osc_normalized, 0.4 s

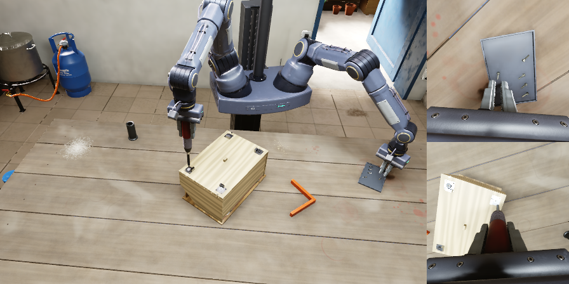R 480 -414 323, -1 0 -100, -43 -90 0, 32. L 548 415 44, 0 0 -100, -86 -52 -1, 9. Base. Camera 1309 -476 1033, -73 14 -67, 18 98 1

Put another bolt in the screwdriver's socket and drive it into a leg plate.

[0.000, 0.000, 0.000, 0.000, 0.000, 0.000, 0.61, 0.001, 0.000, -0.118, 0.003, 0.015, 0.014, 0.82, 0.000, 0.000, 0.000]
